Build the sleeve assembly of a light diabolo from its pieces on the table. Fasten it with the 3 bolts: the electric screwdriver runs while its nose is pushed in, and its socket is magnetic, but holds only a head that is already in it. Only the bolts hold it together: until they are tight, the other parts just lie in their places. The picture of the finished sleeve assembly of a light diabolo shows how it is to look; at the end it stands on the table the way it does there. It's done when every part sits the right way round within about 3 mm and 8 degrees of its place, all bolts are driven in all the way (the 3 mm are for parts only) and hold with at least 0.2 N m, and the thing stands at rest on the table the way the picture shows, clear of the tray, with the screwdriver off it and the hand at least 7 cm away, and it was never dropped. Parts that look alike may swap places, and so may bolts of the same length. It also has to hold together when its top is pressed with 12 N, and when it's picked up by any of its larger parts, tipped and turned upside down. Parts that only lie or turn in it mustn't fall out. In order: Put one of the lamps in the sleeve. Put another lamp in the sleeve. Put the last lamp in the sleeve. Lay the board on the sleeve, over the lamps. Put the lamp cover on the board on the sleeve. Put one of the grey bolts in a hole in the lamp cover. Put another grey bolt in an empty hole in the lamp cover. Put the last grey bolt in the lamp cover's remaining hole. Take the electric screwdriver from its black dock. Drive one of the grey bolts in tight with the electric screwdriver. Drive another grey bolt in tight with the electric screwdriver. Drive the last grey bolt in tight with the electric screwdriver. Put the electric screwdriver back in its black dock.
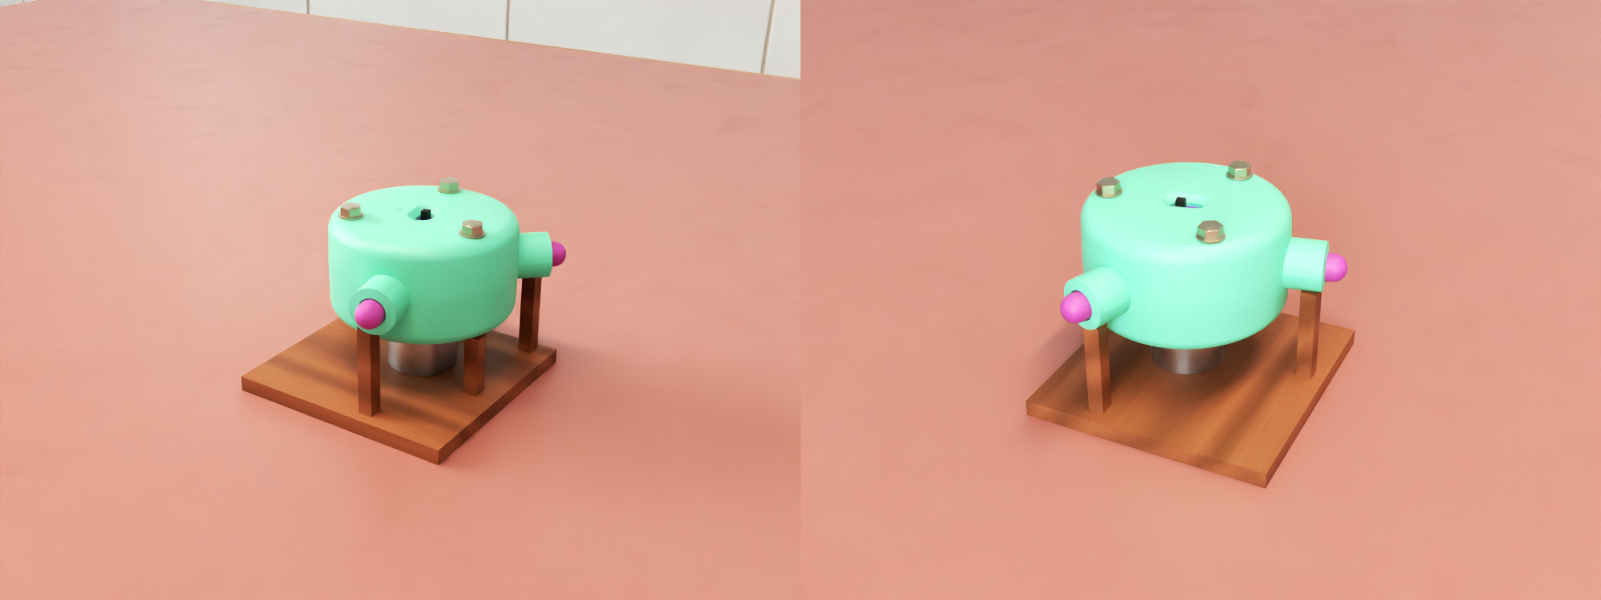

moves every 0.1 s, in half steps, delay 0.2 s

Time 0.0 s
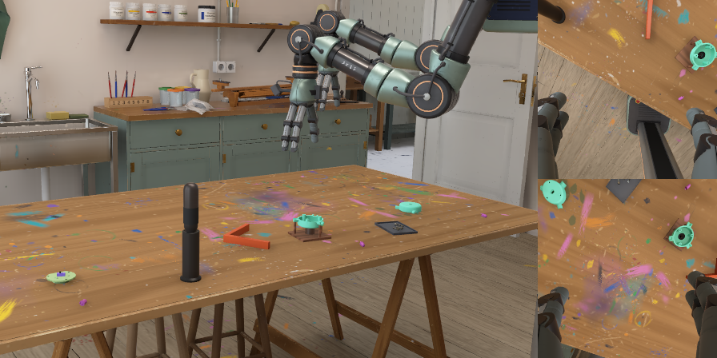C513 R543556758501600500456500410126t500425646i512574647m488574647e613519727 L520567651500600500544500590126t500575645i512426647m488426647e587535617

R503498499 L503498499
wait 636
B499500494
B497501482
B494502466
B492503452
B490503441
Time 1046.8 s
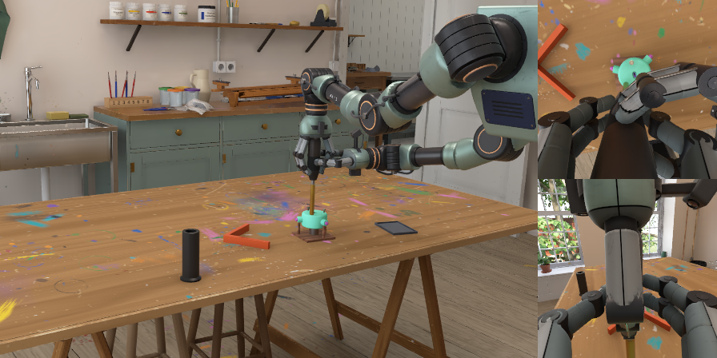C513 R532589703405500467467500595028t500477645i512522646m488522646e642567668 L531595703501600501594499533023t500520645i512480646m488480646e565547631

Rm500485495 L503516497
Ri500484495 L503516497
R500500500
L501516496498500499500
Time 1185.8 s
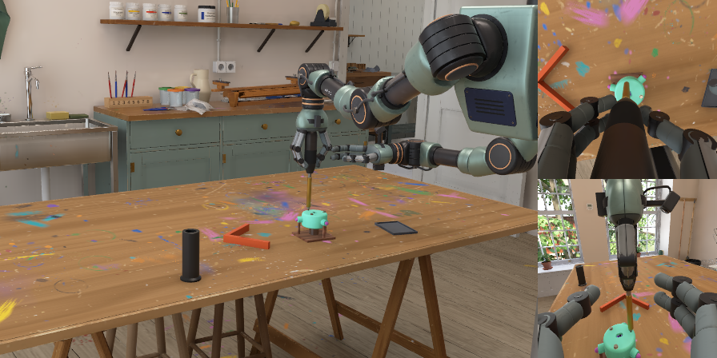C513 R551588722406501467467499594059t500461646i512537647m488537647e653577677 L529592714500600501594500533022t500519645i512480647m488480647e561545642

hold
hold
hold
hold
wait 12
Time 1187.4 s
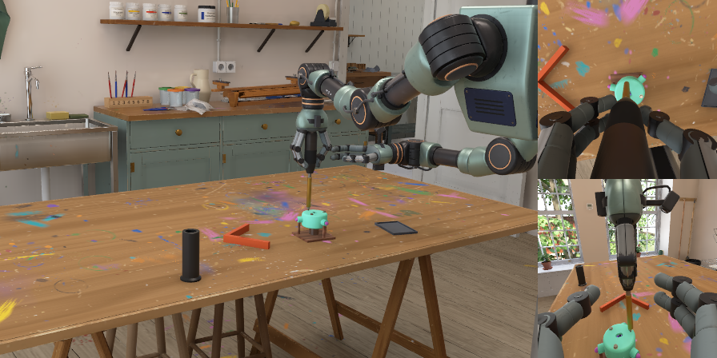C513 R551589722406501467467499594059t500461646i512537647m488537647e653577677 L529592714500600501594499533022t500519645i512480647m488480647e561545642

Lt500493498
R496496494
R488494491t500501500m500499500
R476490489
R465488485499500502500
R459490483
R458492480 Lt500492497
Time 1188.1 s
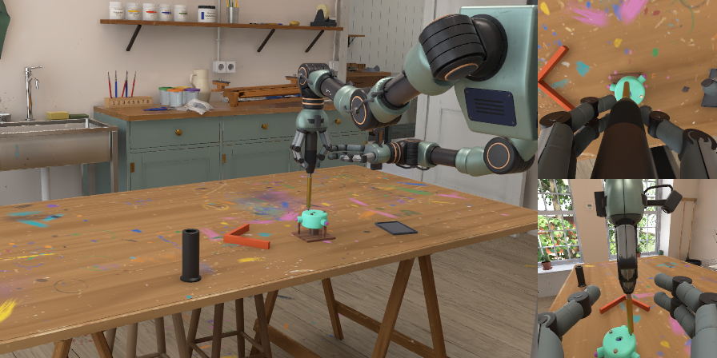C513 R548588721406501467467499594059t500461646i512537647m488537647e651576677 L529592714500600501594500533022t500520646i512480647m488480647e561545642

R462494482500500500500
R469496485 L501496498
R481498489
R488498491
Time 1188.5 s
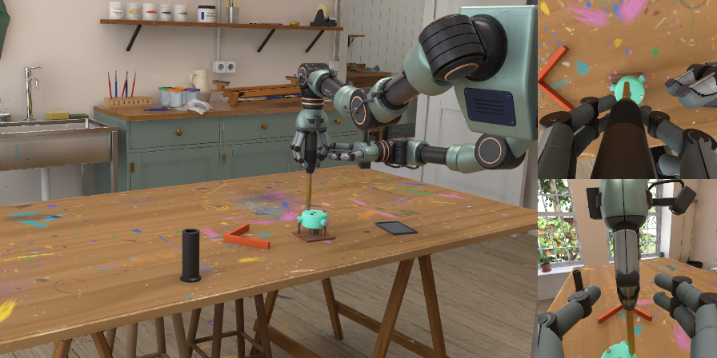C513 R540587717406500467467499594058t500462646i512537647m488537647e645574676 L529592714500600501594499533022t500520645i512480647m488480647e561545642

R496498494
hold
hold
hold
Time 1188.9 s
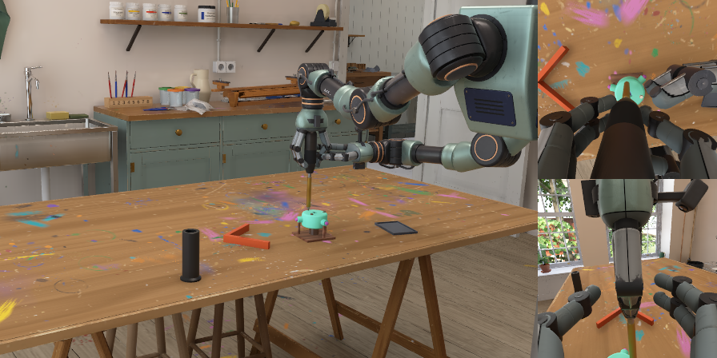C513 R536587716406500467467499594058t500462646i512537647m488537647e643572676 L529592714500600501594499533022t500520645i512480647m488480647e561545642

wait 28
Li500506498
R501496498t500502500i500498500m500498500
R497496497t500505499i500496499m500496499
R493498495t500505499
R488500493t500505499i500496499m500496499
R484500492t500504500i500497500m500497500
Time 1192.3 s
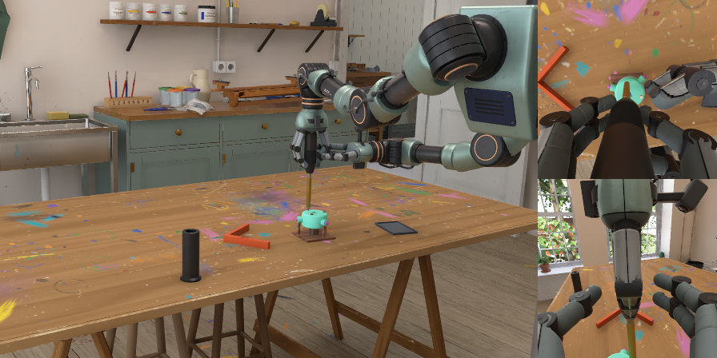C513 R536586716406500467467499594055t500463646i512536647m488535647e643572676 L529592714500600501594499533022t500520645i512480647m488480647e561545642

R480496491t500503500i500497500m500497500
R483496489t500503500i500497500m500497500
R486496491t500503500i500496500m500496500
R491498495t500503500
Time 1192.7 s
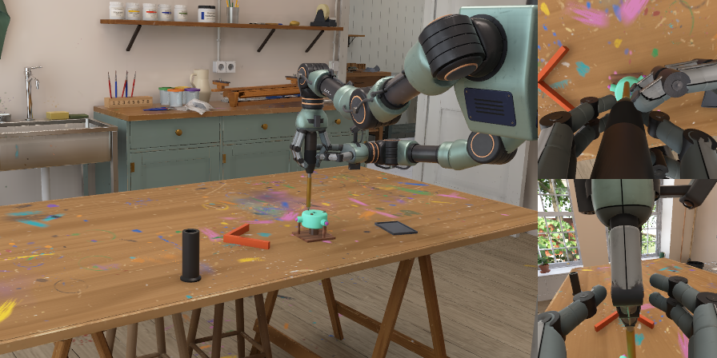C513 R532587715406500467467499594045t500469645i512532646m488531646e640570677 L529592714500600501594499533022t500520645i512480647m488480647e561545642

R497498497t500498501i500500501m500501501
R499498496498500499500
Rt500498500
Rt500503500i500499500m500498500
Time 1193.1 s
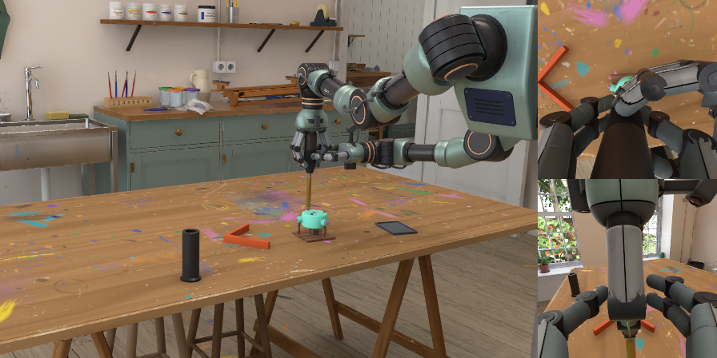C513 R530587714406500467467499594040t500471645i512529646m488528646e639569677 L529592714500600501594499533022t500520645i512480647m488480647e561545642

Rt500506499i500496499m500496499 Lm500505498
Rm500496499
Rt500499500i500498500m500499500
Rt500499500i500501500
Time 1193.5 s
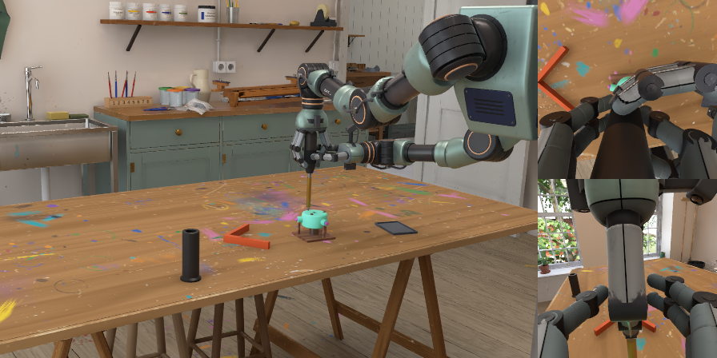C513 R530587714406500467467500594039t500472645i512529647m488528647e638569677 L529592714500600501594499533022t500520645i512480647m488480647e561545642

Rt500503500i500498500m500498500 Lt500493497
Rt500505499m500497499
hold
Rt500504500i500497500m500497500
Rt500503500 L501498496
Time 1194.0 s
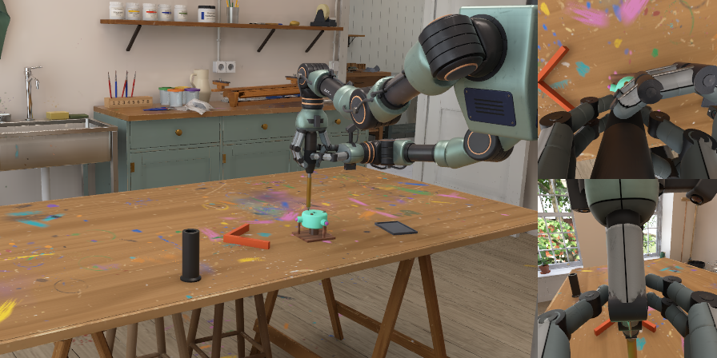C513 R530587714406500467467500594032t500476645i512526646m488525646e638569677 L529592714500600501594499533022t500520645i512480647m488480646e561545642

hold
Rt500504499i500497499m500496499
hold
hold
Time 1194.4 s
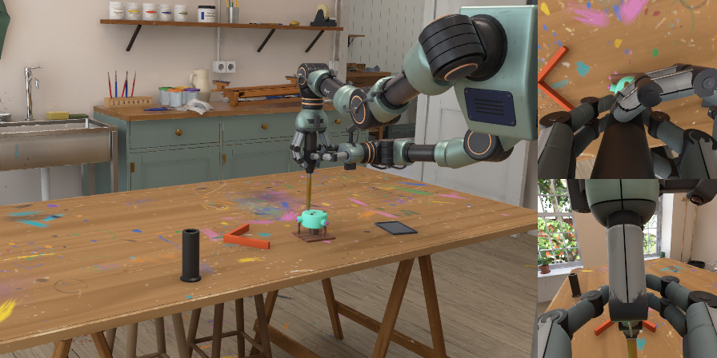C513 R530587714406500467467500594031t500476645i512524646m488525647e638569677 L529592714500600501594499533022t500520645i512480647m488481646e561545642

Ri500498500
hold
hold
hold
hold
hold
hold
Rt500505499
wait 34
Rm500497500
hold
hold
hold
hold
Rm500497499 Li500507498
hold
hold
hold
hold
hold
hold
hold
Rt500507498i500496499m500495499 Lt500490496i500509497m500507498
Rt500512496i500493498m500492498 Lt500487495i500510496m500508497
R503498499t500513495i500491498m500490497 L501500496i500511496
Rt500514495i500491498m500489497 L503502497m500509498
R503500499 L503504497m500508498
L503506497
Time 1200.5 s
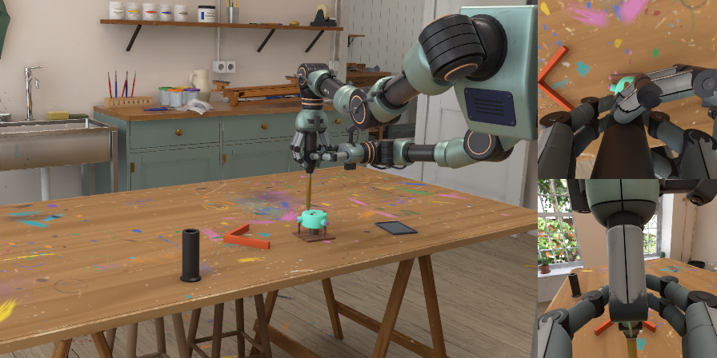C513 R530587714406500467467500594029t500478645i512523646m488524646e638569677 L529592714500600501594499533022t500519645i512481646m488481646e561545642

R502500501 L501506496
R503500499 L501506496
R501500498
Li500510497
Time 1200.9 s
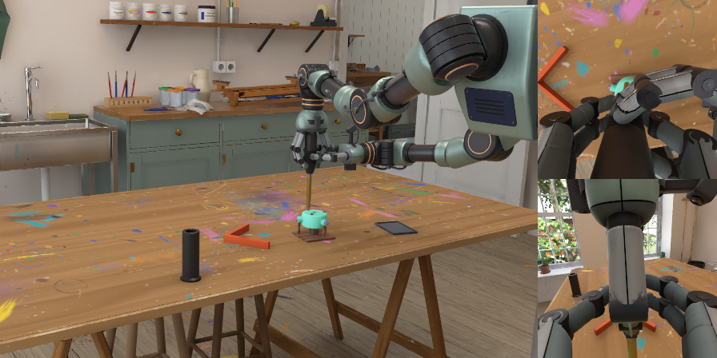C513 R530587714406499467467500594028t500478645i512523646m488523646e638569677 L529592714500600501594500533021t500519645i512481646m488481646e561545642

hold
hold
hold
hold
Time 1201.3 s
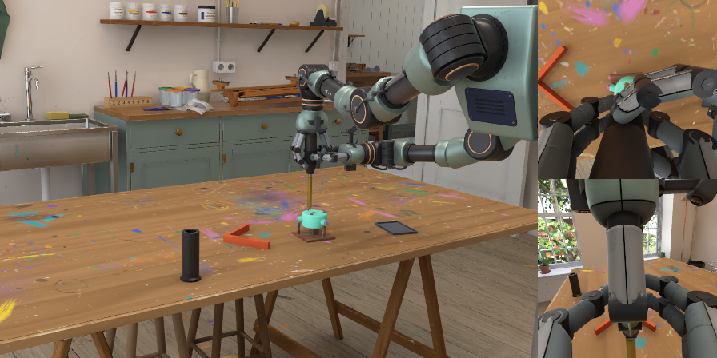C513 R530587714406499467467500594028t500478645i512523646m488523646e638569677 L529592714501600500594499533021t500519645i512481646m488481646e561545642

hold
hold
hold
hold
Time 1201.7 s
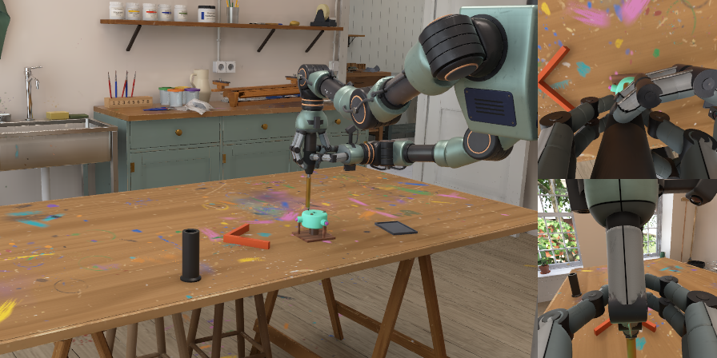C513 R530588714406499467467500594028t500478645i512523647m488523646e638569677 L528593714500600501594500533021t500519645i512481646m488481646e561545642

hold
Lt500488496
hold
hold
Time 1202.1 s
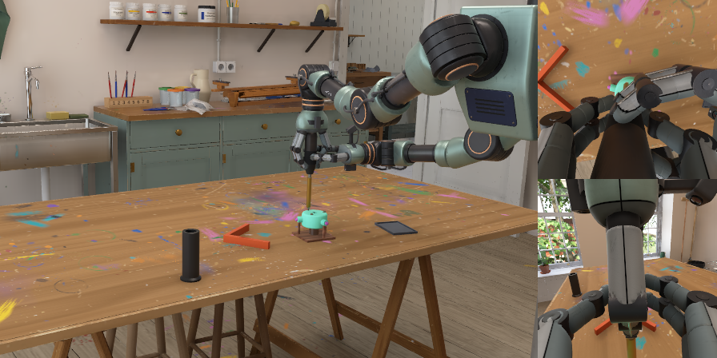C513 R530588714406500467467500594028t500478645i512523647m488523646e638569677 L529593714500600501594500533021t500519645i512481646m488481646e561545642

hold
hold
Lm500509497
hold
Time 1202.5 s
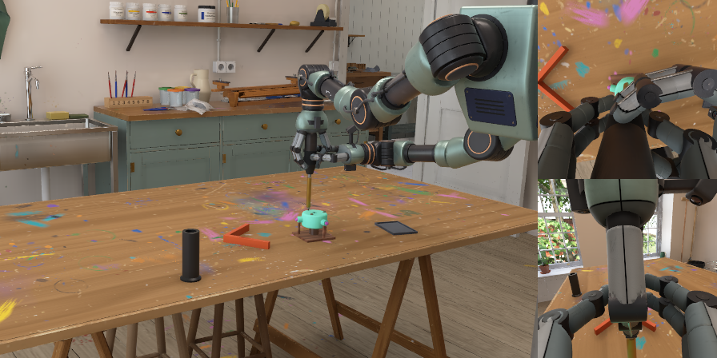C513 R530588714406500467467500594028t500478645i512523647m488523646e638569677 L529593714500600501594500533021t500519645i512481646m488481646e561545642

hold
hold
hold
hold
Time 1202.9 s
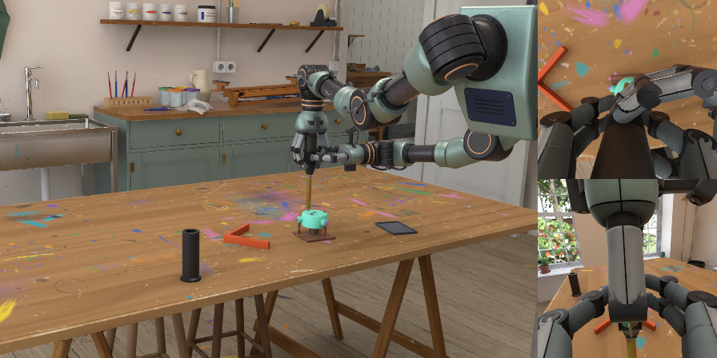C513 R530588714406500467467500594028t500478645i512523647m488523646e638569677 L529593714500600501594499533022t500519645i512481646m488481646e561545641

hold
hold
hold
hold
hold
hold
hold
hold
hold
hold
hold
hold
hold
hold
hold
hold
hold
hold
hold
hold
hold
hold
hold
hold
hold
Rt500513496
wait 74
Rm500489496
hold
hold
hold
hold
hold
R503498499 L502502494
L502504494
L501506496
R501500498m500489497 L501508496t500487495
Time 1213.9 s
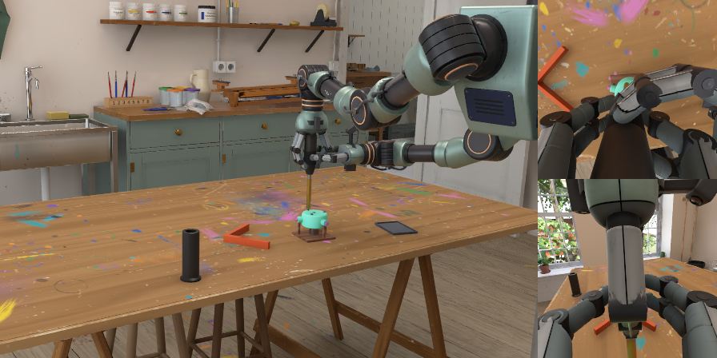C513 R530588714406499467467500594028t500478645i512523647m488523646e638569677 L529593714500600501594499533022t500519645i512481646m488481646e561545641

R501500498 L501508496
R503500499
L502508494
hold
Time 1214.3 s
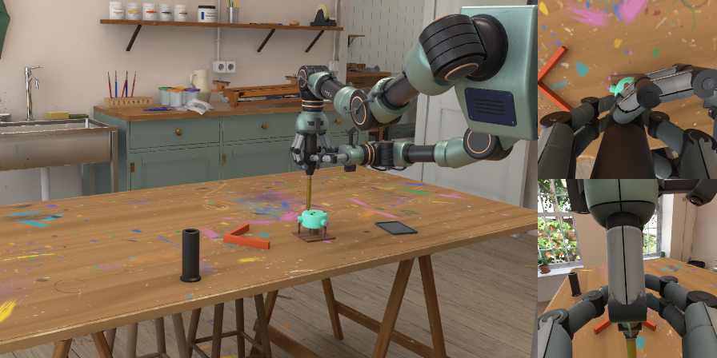C513 R530588714406500467467500594028t500478645i512523647m488523646e638568677 L529593714500600501594500533021t500519645i512481646m488481646e561545641

R503500499
L500508494
hold
hold
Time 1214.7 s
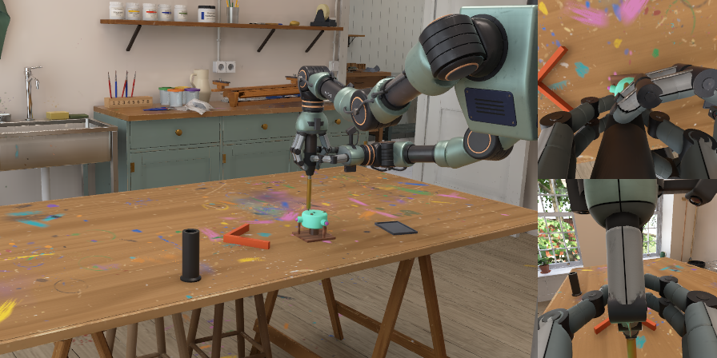C513 R530589714406499467467500594028t500478645i512523647m488523646e638568677 L529594714500600501594500533021t500519645i512481646m488481646e561546641

hold
hold
hold
hold
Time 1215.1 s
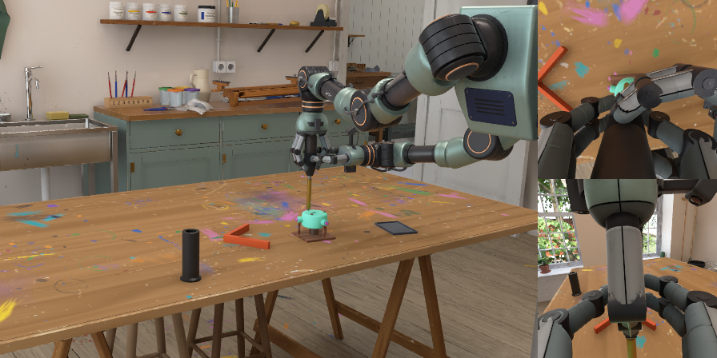C513 R530589714406500467467500594029t500477645i512523647m488523646e638568678 L529594714500600501594500533021t500519645i512481646m488481646e561546641

hold
hold
hold
hold
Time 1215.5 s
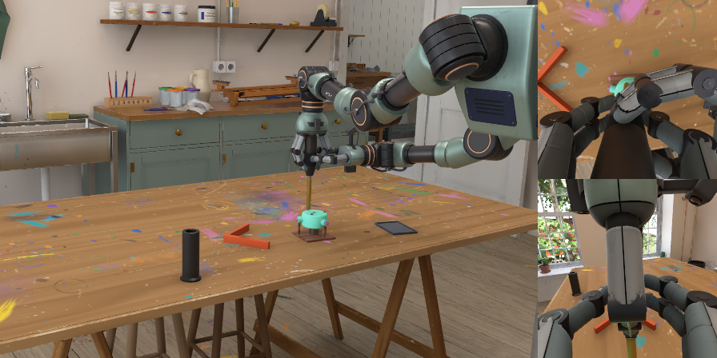C513 R530589714406500467467500594029t500477645i512523647m488523646e638568678 L529594714500600501594500533021t500519645i512481646m488481646e561546641

hold
hold
hold
hold
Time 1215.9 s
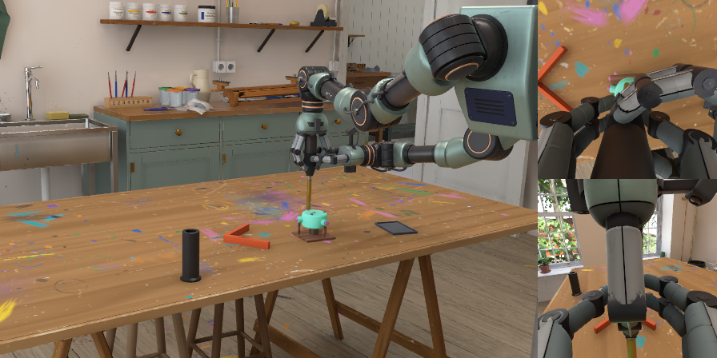C513 R530589714406500467467500594029t500477645i512523647m488523646e638568678 L529594714500600501594500533021t500519645i512481646m488481646e561546641

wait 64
Rt500515495i500491498 Lt500486495
Rt500518493i500488496m500486495 Lt500483493i500513495m500512496
Rm500485495 Lt500482492i500514495
R503498499 L500508494
R503500499t500519493
R503502499 L500510494
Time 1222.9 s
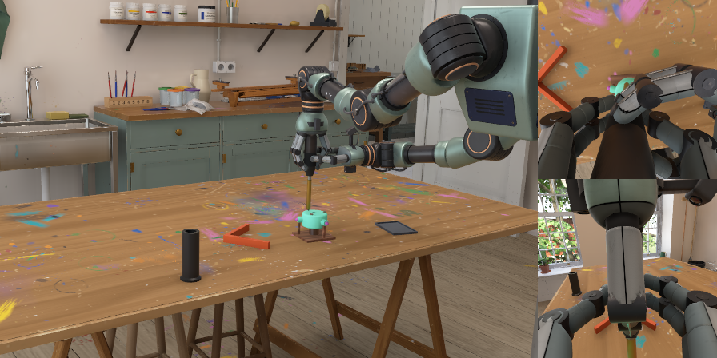C513 R530589714406500467467500594028t500478645i512523646m488523646e638568677 L529594714500600501594500533021t500519645i512481646m488481646e561546641

L499512496
R501502498 L499514496
Rt500518493 L500514494m500513496
R501500498i500487496 L500516494
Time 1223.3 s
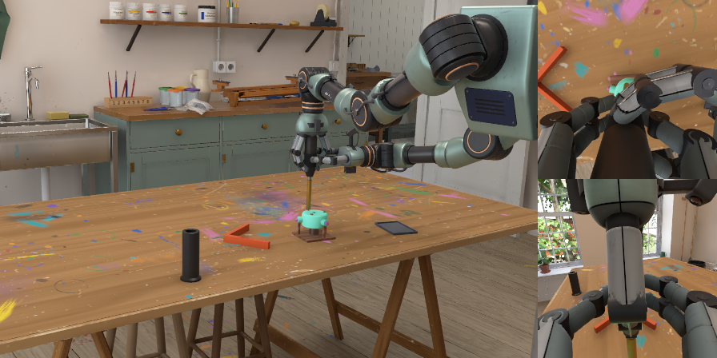C513 R530589714406500467467500594028t500478645i512523646m488523646e638568678 L529595714500600501594500533021t500519645i512481646m488481646e561546641

R500500500 L500518494
R500500500 L499520496t500483493
L499522496
R500500500 L500524494
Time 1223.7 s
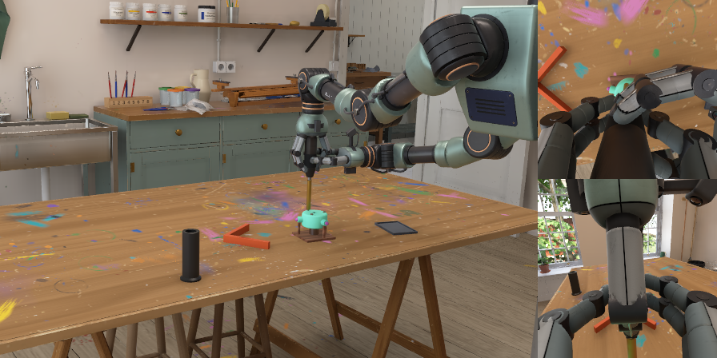C513 R530590714406499467467500594028t500478645i512523646m488523646e638568678 L529595714500600502594500533021t500519645i512481646m488481646e561546641

hold
hold
R498500499 L499522496
hold
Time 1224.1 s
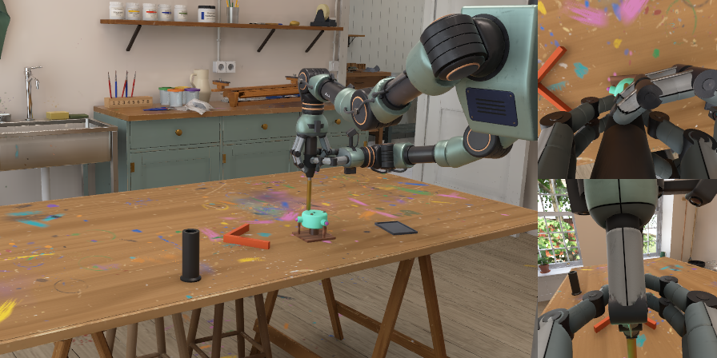C513 R530590714406499467467500594028t500478645i512523646m488523646e638567678 L529595714500600501594500533021t500519645i512481646m488481646e561546641

L502522494
R501500498 L502522494
hold
R500500500
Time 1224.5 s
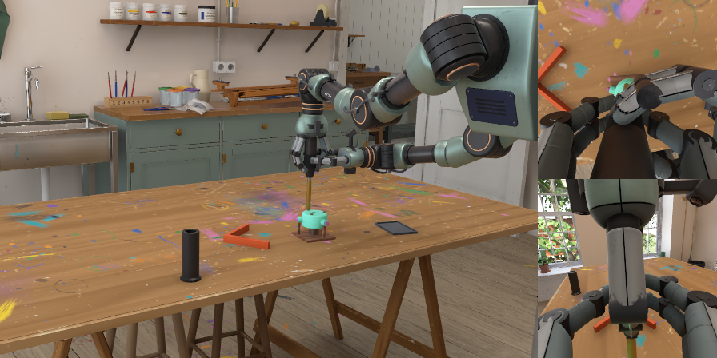C513 R530590714406499467467500594028t500478645i512523646m488523646e638567679 L529595714500600501594500533021t500519645i512481646m488481646e561545641

hold
R500500500
hold
hold
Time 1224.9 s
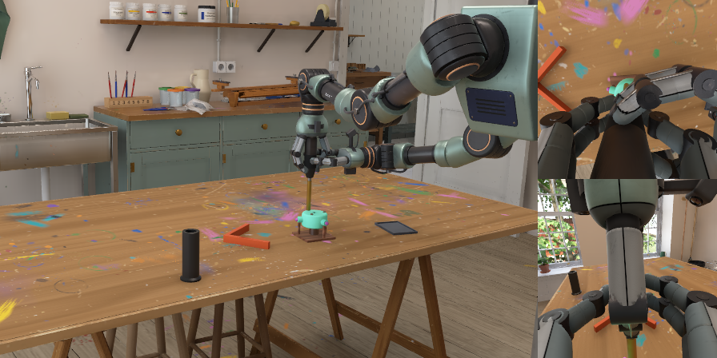C513 R530590714406499467467500594028t500478645i512523646m488523646e638567679 L529595714500600501594500533021t500519645i512481646m488481646e561546641

hold
hold
hold
hold
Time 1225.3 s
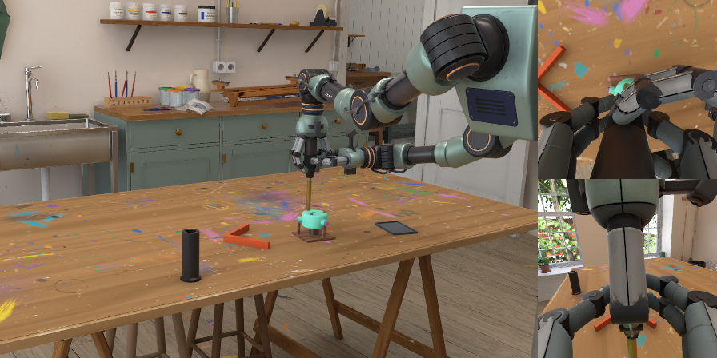C513 R530590714406499467467500594028t500478645i512523647m488523646e638567679 L529595715500600501594500534021t500519645i512481646m488481646e561545641

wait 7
L502516494
L502510494
R501496498 L500506494
R501494498 L500502494
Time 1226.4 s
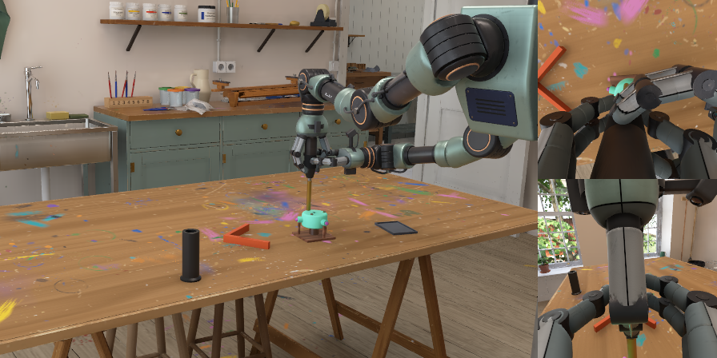C513 R530590714406499467467500594028t500478645i512523646m488523646e638567678 L529595715500600501594500533021t500519645i512481646m488481646e561545641

R501494498 L501500492
R501494498 L503500492
hold
hold
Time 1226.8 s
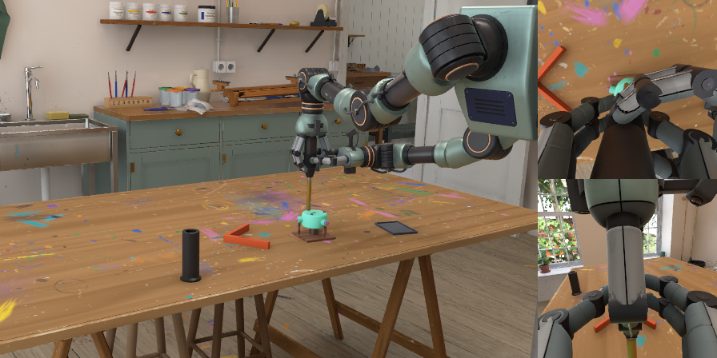C513 R530590714406500467467500594028t500478645i512523646m488523646e638568678 L529595714500600501594499533021t500519645i512481646m488481646e561546641

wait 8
Rt500516494i500489497m500487496 Lt500485494i500512496m500512496
Rt500513496i500491498m500489497 Lt500488496i500509497m500510497
Rt500511497i500493499m500491498 Lt500490497i500508498m500508498
Rt500509497i500494499m500492498 Lt500491497i500507498m500507498
Rt500508498i500495499m500493498 Lt500492497i500506498m500506498
Ri500496499 Lt500493498i500505499m500505499
Rt500507498m500494498
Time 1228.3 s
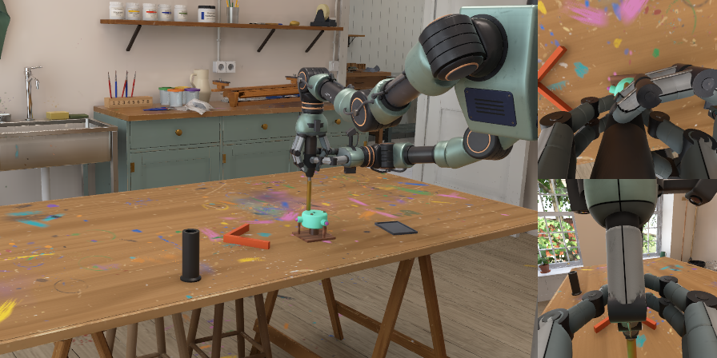C513 R530590714406500467467500594029t500477645i512523647m488523646e638568678 L529595714500600501594499533022t500520645i512481646m488481646e561546641

Ri500497499 Lt500494498i500504499m500504499
Rt500507498m500495499
hold
Rt500506498
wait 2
Ri500498499
hold
Lt500495499
hold
Lt500495498
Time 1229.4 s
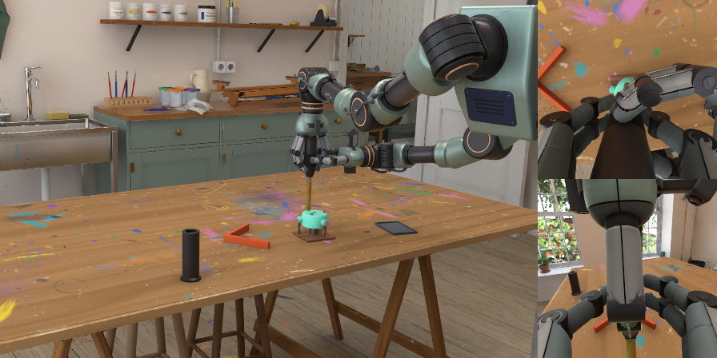C513 R530590714406500467467500594030t500476645i512524647m488523646e638568678 L529595714500600501594499533023t500520645i512480647m488480647e561546641

hold
hold
hold
hold
hold
hold
hold
hold
hold
hold
hold
hold
Ri500498500
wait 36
R501496498t500507498i500497499 L502502494t500494498
L502500494
R502496501 L502498494t500493498i500505498
R501496498 L504498495
Rt500508498 L504498495
hold
hold
